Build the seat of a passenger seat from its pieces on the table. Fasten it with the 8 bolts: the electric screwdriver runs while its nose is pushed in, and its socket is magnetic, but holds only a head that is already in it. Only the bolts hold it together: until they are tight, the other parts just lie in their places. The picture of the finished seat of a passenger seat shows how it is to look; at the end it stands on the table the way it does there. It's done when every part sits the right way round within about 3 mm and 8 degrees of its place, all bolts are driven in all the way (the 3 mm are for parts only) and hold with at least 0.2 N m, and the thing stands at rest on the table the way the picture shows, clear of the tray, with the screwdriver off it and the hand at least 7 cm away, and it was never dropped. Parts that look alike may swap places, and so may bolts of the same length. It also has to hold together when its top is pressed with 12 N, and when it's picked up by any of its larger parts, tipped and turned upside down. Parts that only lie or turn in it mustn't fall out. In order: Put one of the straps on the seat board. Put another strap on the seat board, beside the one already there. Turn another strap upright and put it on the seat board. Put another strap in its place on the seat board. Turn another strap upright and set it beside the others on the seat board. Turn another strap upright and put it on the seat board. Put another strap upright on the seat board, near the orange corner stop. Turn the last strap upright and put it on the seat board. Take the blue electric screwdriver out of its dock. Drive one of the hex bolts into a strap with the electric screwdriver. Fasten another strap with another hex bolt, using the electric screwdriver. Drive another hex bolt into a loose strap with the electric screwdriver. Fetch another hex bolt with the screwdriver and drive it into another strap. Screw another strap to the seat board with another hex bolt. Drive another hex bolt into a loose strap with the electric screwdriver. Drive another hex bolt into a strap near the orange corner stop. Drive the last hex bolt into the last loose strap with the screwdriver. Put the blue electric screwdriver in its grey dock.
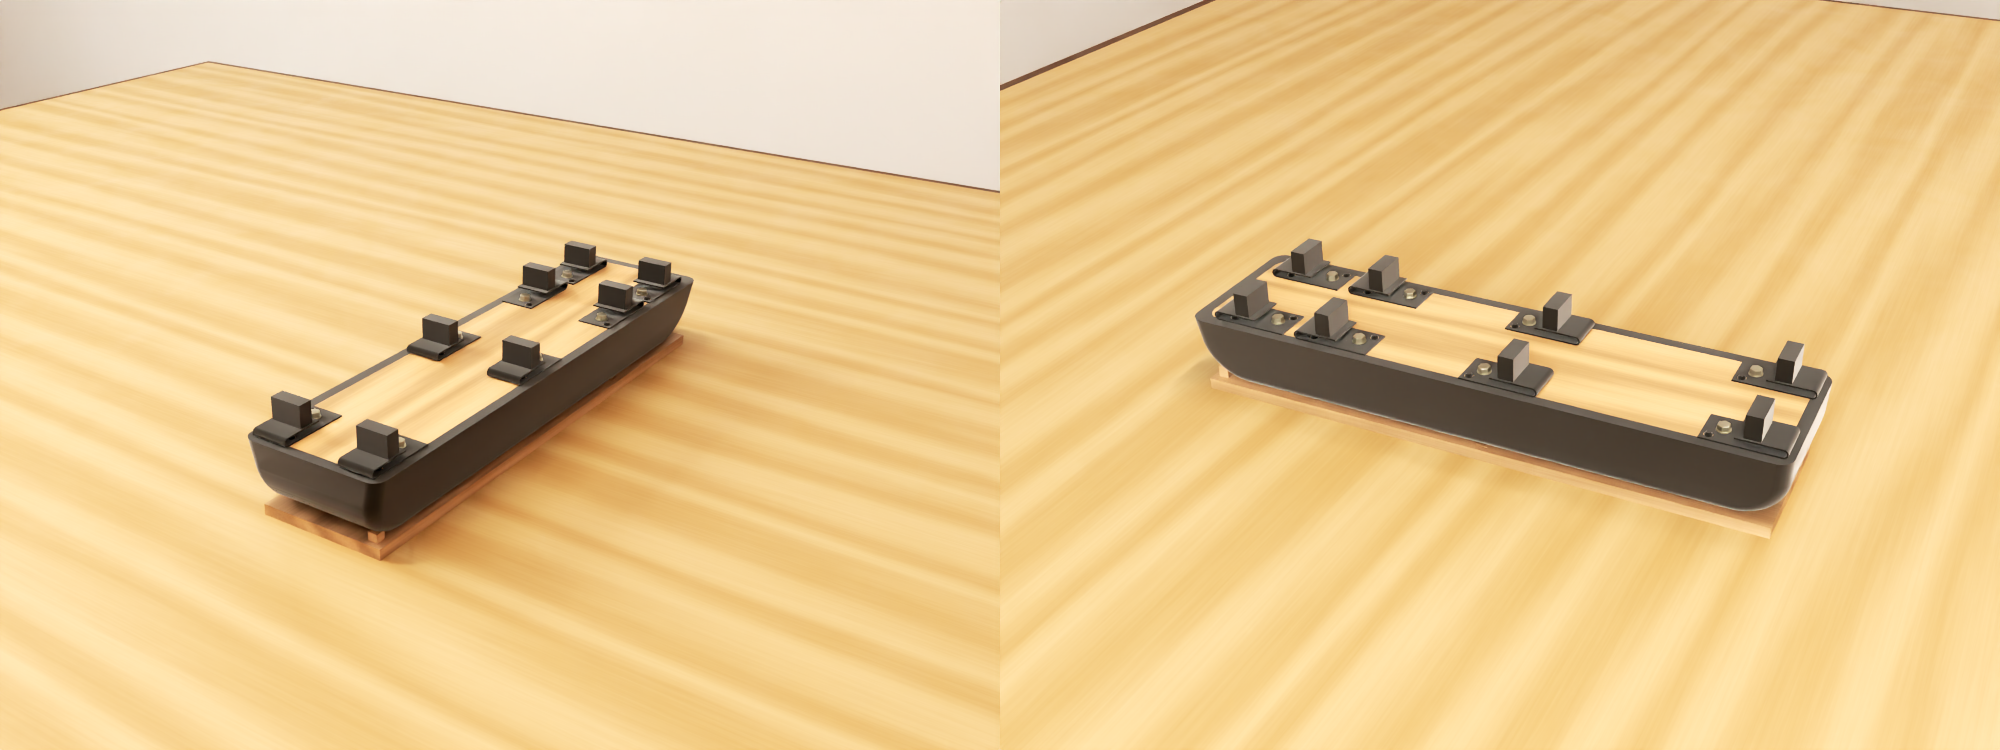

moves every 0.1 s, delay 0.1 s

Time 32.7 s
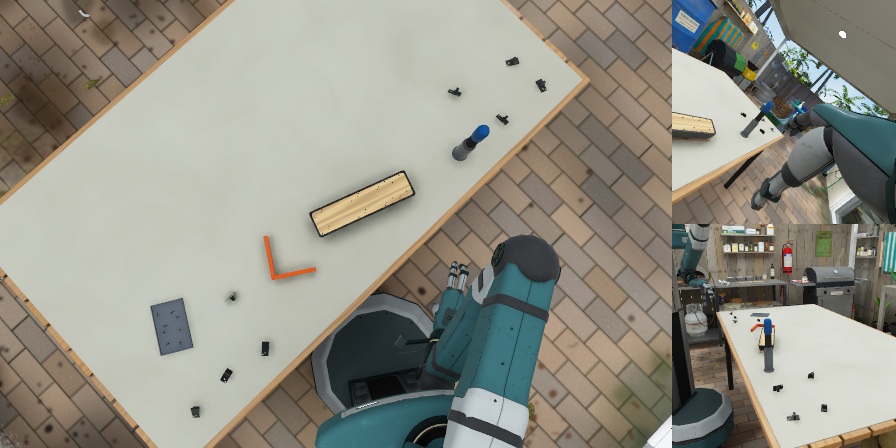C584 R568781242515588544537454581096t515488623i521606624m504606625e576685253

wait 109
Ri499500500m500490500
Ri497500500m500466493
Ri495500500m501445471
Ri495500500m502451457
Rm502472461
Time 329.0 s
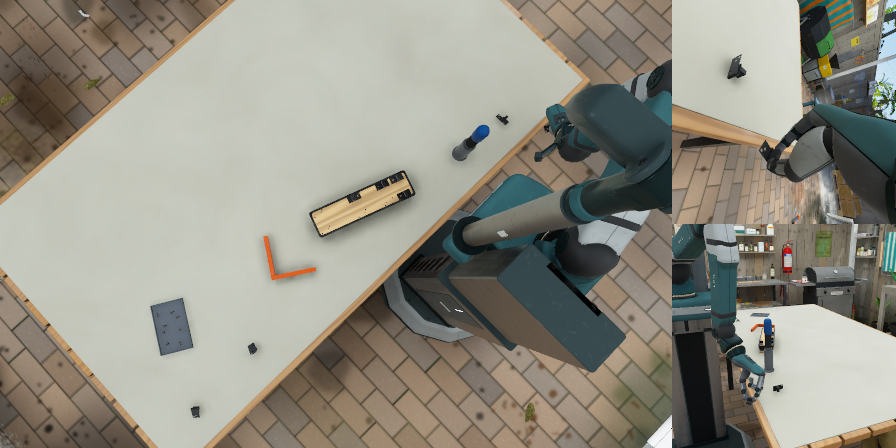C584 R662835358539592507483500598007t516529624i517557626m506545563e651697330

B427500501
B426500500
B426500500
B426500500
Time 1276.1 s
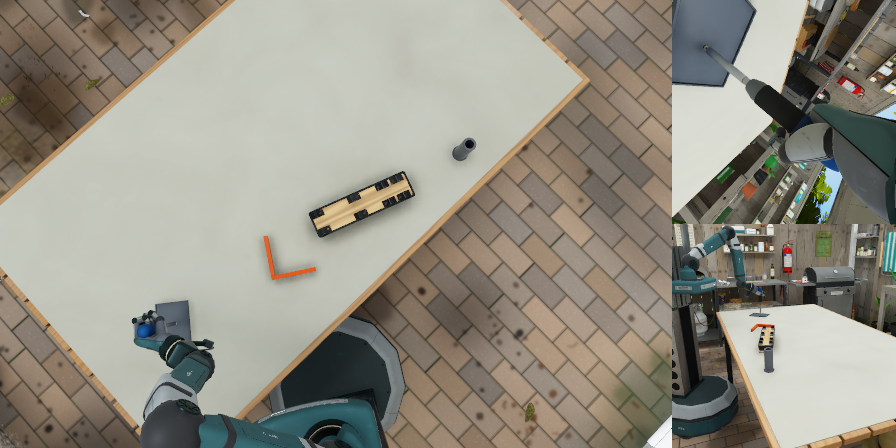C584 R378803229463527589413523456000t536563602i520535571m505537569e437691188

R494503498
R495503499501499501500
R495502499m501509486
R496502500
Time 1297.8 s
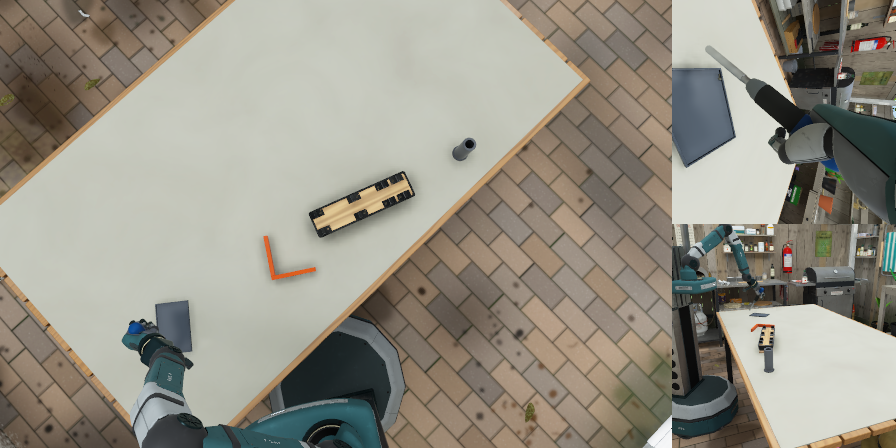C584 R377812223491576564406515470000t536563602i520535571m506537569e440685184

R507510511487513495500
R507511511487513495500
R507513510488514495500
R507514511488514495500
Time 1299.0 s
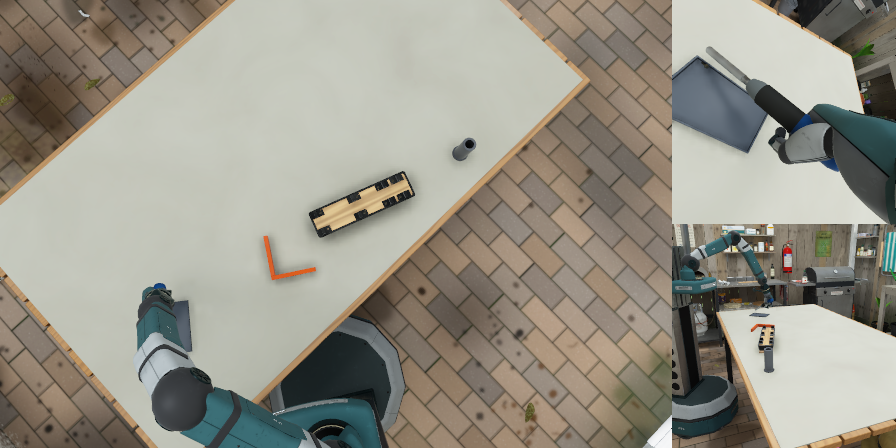C584 R389832237536593512407533518000t536563602i519535571m505537569e438700199

R500501500
hold
R499498499500500501500
hold
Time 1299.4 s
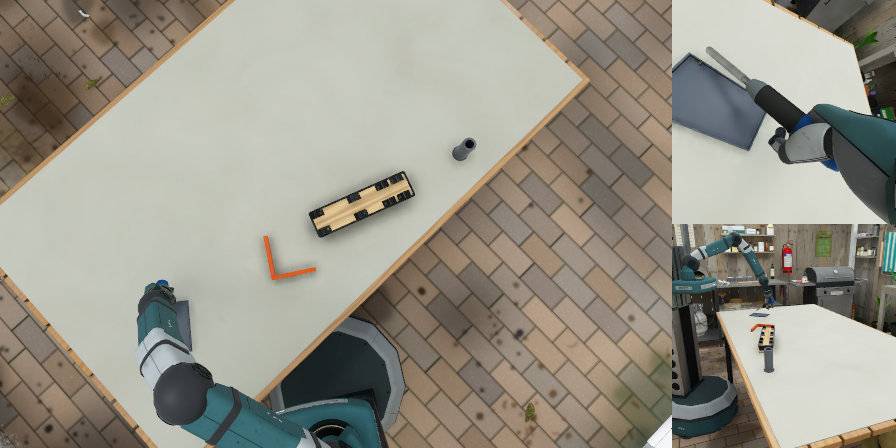C584 R389833238537592508409535521000t536563602i519535571m505537569e438702200

R499499498
hold
hold
Ri502510487
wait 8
Rm501508486
hold
hold
hold
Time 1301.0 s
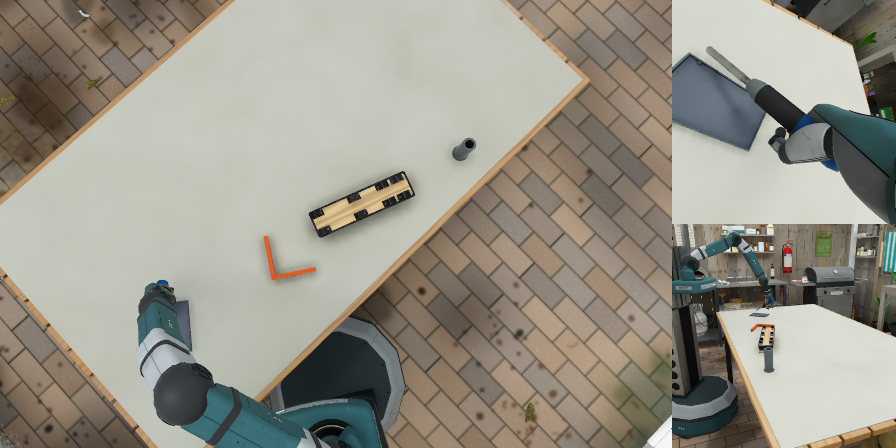C584 R389833238537593509409535521000t536563602i520535571m506537569e438702200

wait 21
R503500499499501500500
R508503500499502500500
R512506501499503500500
R513509500498503499500
R509509499
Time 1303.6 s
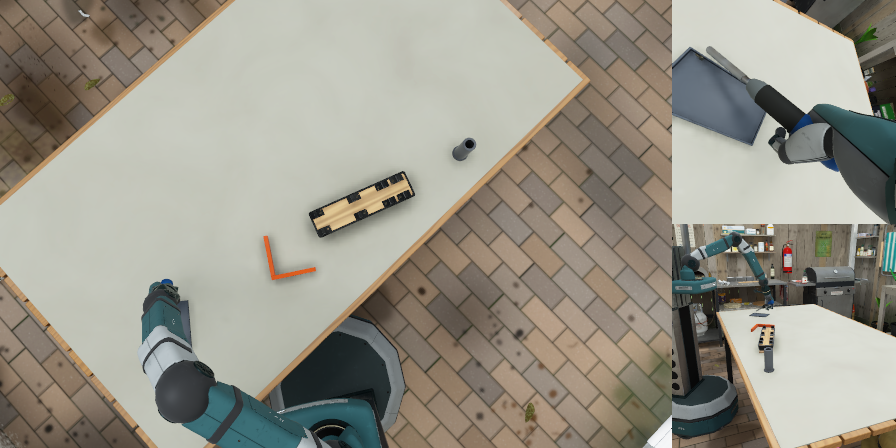C584 R393834238538592507409535523000t536563602i520535571m506537569e439702201

R503508499
R499505497
R498502496
R497501495497500498500
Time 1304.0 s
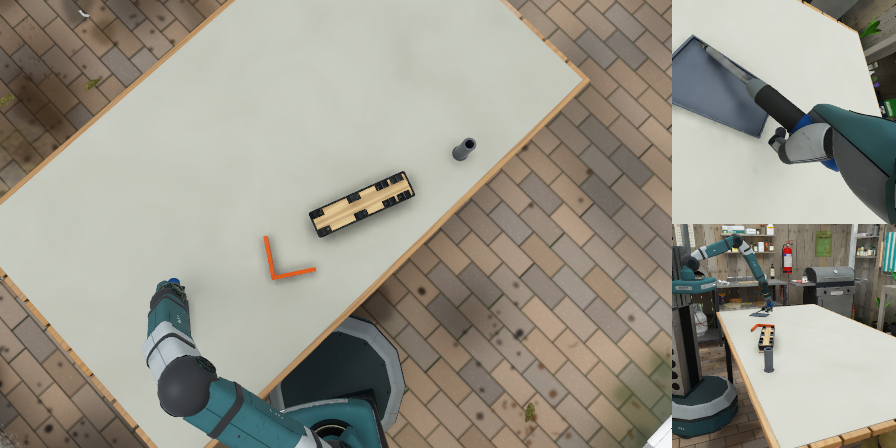C584 R395838238539592505410536524000t536563602i520535571m506537569e439704203

R497502495495500495500
R498504496493501492500
R499505496491502490500
R499504497492502492500
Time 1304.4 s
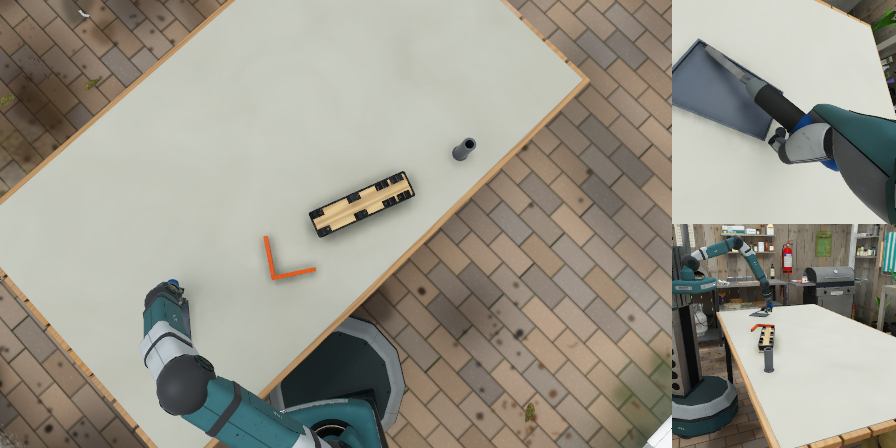C584 R395840237545589499413544522000t536563602i520535571m506537569e437707203

R500502498495502495500
R500501497497501498500
R499501495m500508485
R498502494
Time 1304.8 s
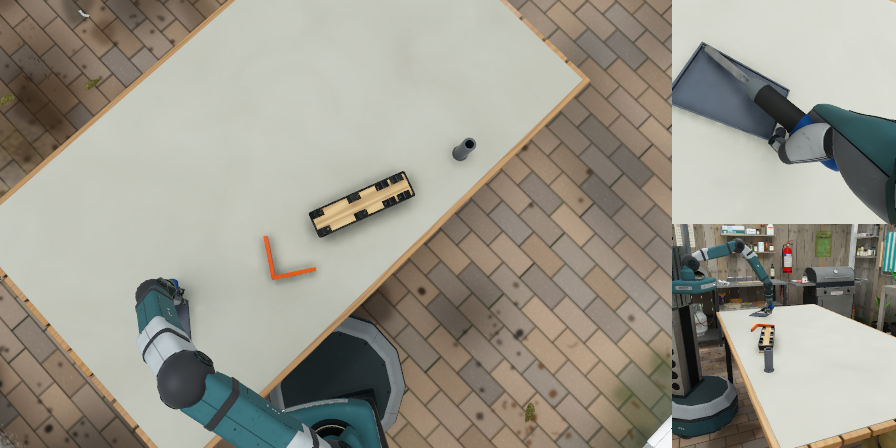C584 R395841235553584491418554520000t536563602i520535571m506537569e435712204

R498503494
R498503496
R499503496
R499503496
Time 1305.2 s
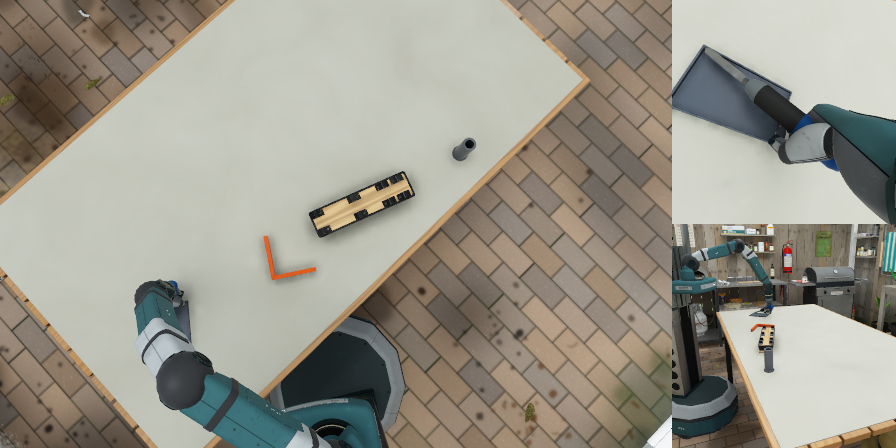C584 R395842234553584491418554520000t536563602i519535571m505537568e435713203

R499502496
hold
R501501498
hold
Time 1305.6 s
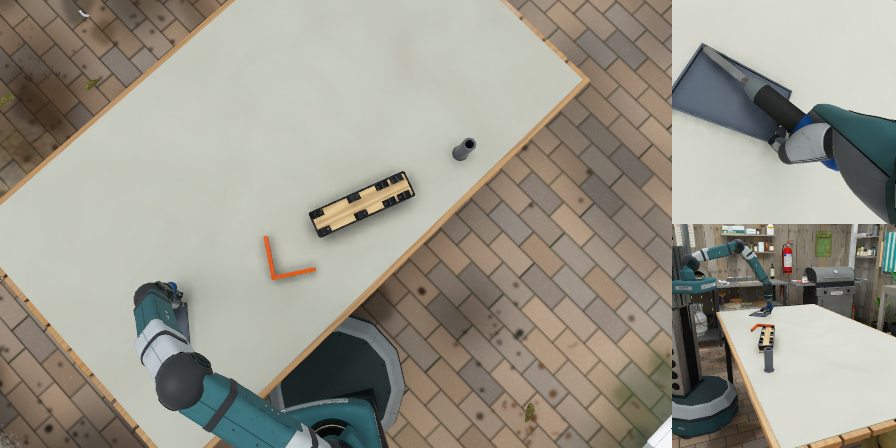C584 R394842233553584491418554520000t536563602i519535571m505537569e434713202

R501501500
R502500502m501509486
R502498504
R503496505
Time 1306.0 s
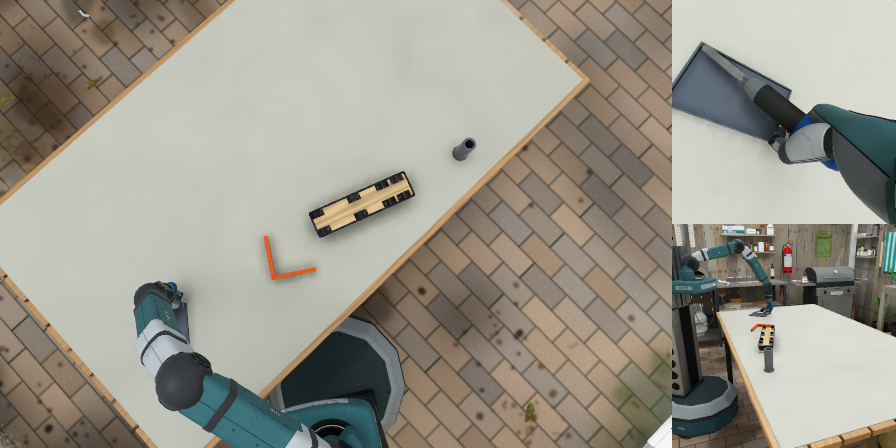C584 R394842233554584491418554520000t536563602i519535571m505537569e434713203

R504496505i502510486
R503496505
R502496504
R502494505501499502500m501509486
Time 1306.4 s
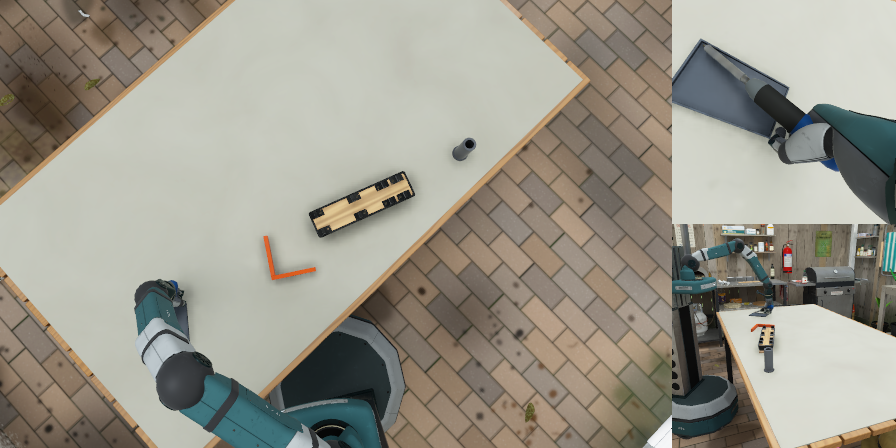C584 R395841235554584491418554520000t536563602i520535571m505537569e435712203

R503491506503498503500
R505487509505497506500
R506484511507496508500
R506486510507497507500
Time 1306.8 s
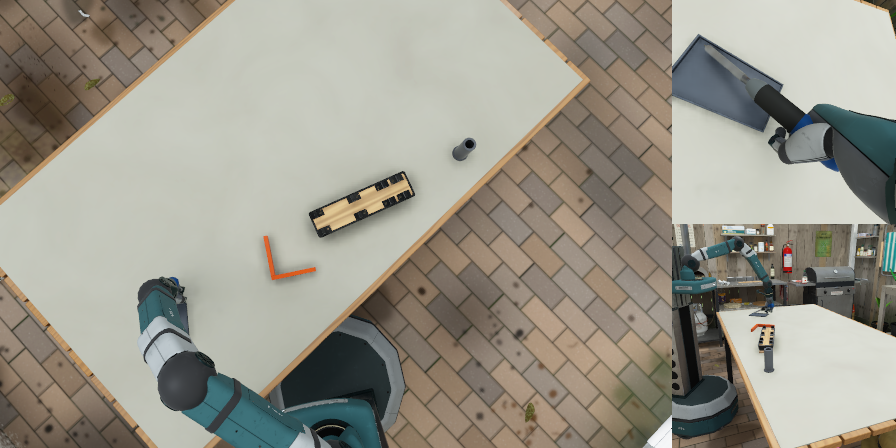C584 R396838238550587496415550520000t536563602i520535571m506537569e438708204

R505490508505497505500
R503495504503498503500
hold
hold
